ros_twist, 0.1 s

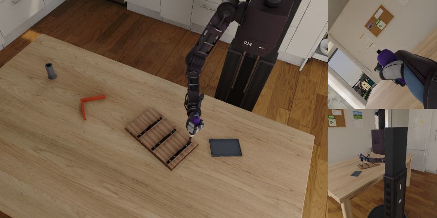R 547 -66 193, 51 85 13, 83 -53 17, 0, tips 30 50 88, 16 28 64, 4 27 63, -7 23 59, -18 24 56. Base. Camera 1260 27 1208, -58 -22 -79, -43 90 6

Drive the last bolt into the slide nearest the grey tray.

twist: {linear: {x: 0.004, y: 0.000, z: 0.001}, angular: {x: 0.00, y: 0.00, z: 0.00}}
gripper: {position: 0.000}
thumb: {thumb_x: 0.000, thumb_y: 0.000, thumb_z: 0.000}
index: {index_x: 0.000, index_y: 0.000, index_z: 0.000}
middle: {middle_x: 0.000, middle_y: 0.000, middle_z: 0.000}
ring: {ring_x: 0.000, ring_y: 0.000, ring_z: 0.000}
little: {little_x: 0.000, little_y: 0.000, little_z: 0.000}
cmd_vel: {linear: {x: 0.000, y: 0.000}, angular: {z: 0.00}}
